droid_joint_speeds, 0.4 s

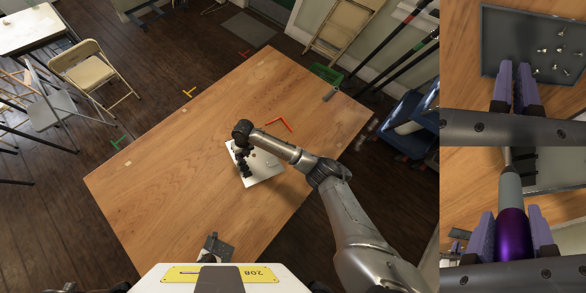R joints 47 24 -71 92 61 -102 39, 440 -110 195, -27 -11 -96, 38 -92 0, 36. L joints -27 22 -67 113 -19 -80 46, -6 43 50, 5 -2 -100, -41 -91 0, 7. Torso joints 521. Base. Head 0 69. Camera 216 0 884, 36 0 -93, 0 -100 0

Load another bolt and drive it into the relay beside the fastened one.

[0.00, 0.00, 0.00, -0.01, 0.00, 0.01, -0.01, 0.99, 0.00, 0.00, 0.00, 0.00, 0.00, 0.00, 0.00, 0.91, -0.001, 0.000, 0.000, 0.000, 0.00, 0.00]
